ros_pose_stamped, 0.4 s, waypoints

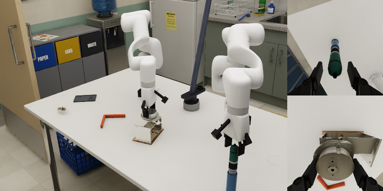R 375 15 132, 0 0 -100, 93 36 0, 78. L 497 609 239, 0 0 -100, -26 -97 0, 60. Camera 1446 1161 953, -61 -67 -42, -73 69 -5
right_pose: {position: {x: 0.3752, y: 0.0153, z: 0.1320}, orientation: {x: 0.564, y: 0.826, z: 0.000, w: 0.000}}
right_gripper: {position: 0.0780}
left_pose: {position: {x: 0.4967, y: 0.6094, z: 0.2386}, orientation: {x: 0.991, y: -0.130, z: -0.002, w: 0.001}}
left_gripper: {position: 0.0601}

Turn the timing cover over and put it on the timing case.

right_pose: {position: {x: 0.3765, y: 0.0151, z: 0.1294}, orientation: {x: 0.564, y: 0.826, z: 0.001, w: 0.000}}
right_gripper: {position: 0.0684}
left_pose: {position: {x: 0.4965, y: 0.6095, z: 0.2107}, orientation: {x: 0.991, y: -0.130, z: 0.000, w: -0.001}}
